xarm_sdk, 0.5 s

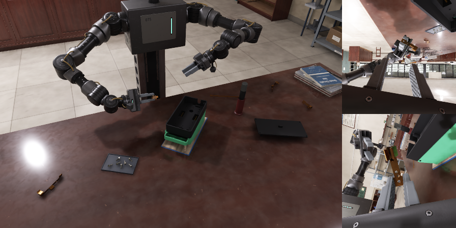R 520 -177 152, 1 100 -5, 52 -4 -85, 16. L 507 13 248, -3 -89 -46, 97 -13 19, 40. Base. Camera 1543 -465 922, -72 27 -64, 36 93 0
right.set_servo_cartesian([520.2, -177.0, 152.4, -93.1, -31.5, 1.1])
right.set_gripper_position(122)
left.set_servo_cartesian([507.2, 13.3, 248.4, 157.6, 60.1, 62.8])
left.set_gripper_position(308)
base.move(0.0, 0.0, 0.0)

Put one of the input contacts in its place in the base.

right.set_servo_cartesian([521.6, -122.2, 165.9, -80.6, -36.7, -6.4])
right.set_gripper_position(0)
left.set_servo_cartesian([528.4, -5.4, 228.7, 230.7, 60.0, 143.1])
